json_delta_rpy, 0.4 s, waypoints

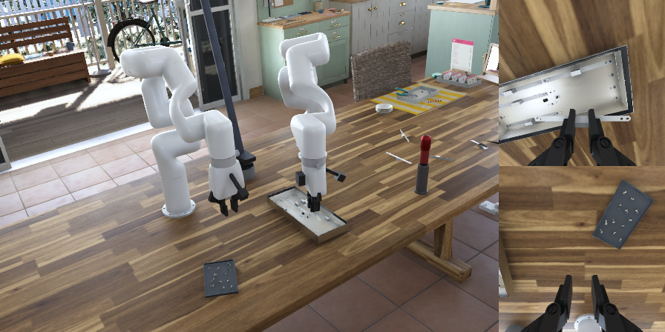R 409 -300 171, 0 0 -100, 0 -100 0, 27. L 478 -21 98, 0 -2 -100, 94 -35 1, 17. Camera 1476 -857 920, -76 46 -46, 55 83 -8

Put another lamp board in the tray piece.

{"right": {"position": {"x": -0.1, "y": -0.1, "z": 0.0}}, "left": {"position": {"x": 2.8, "y": -24.9, "z": -19.5}, "rotation": {"roll": 0.4, "pitch": 0.4, "yaw": 16.2}, "grip": 0.10}}
